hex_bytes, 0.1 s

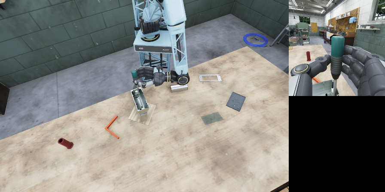R -112 656 592, -100 -2 3, 3 0 100, 25, tips 0 -25 176, 30 23 178, 0 23 178, -30 23 178. Base. Camera 970, -8 82 56, 100 10 0

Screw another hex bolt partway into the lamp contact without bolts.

800800800800800800EE9800800800800800800800800800800800800800800800
